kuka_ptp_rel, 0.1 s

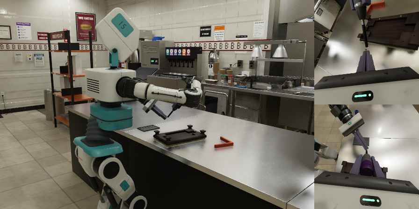R joints 77 49 -71 96 -66 68 -42, 488 -85 212, 0 70 -71, 99 -8 -7, 33. L joints 67 47 -88 125 -147 49 19, 484 35 111, 56 -51 -65, -82 -40 -40, 2. Torso joints 326. Base. Camera -669 -1424 588, 58 79 -20, 80 -60 0

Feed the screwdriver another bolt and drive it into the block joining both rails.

R: PTP_REL {A1 0.55, A2 -0.21, A3 -0.59, A4 0.31, A5 -0.14, A6 -0.55, A7 5.30}
R: GRIP(0.3)
L: GRIP(0.2)
